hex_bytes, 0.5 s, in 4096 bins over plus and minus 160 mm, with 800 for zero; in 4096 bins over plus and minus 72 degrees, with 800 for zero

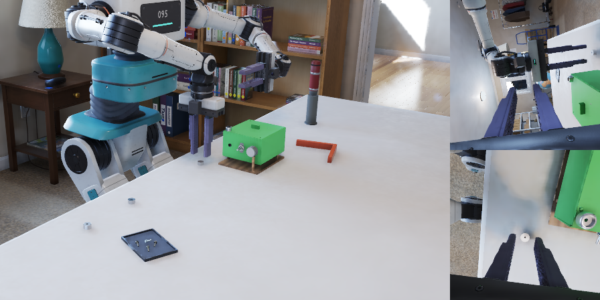R -52 571 1587, 0 100 0, 86 0 -51, 34. L 70 385 1732, -52 0 -86, 0 100 0, 30. Camera 615, 1 34 94, 100 -3 0

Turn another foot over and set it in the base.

7F67F8923800800800BBF800800800800800800C41
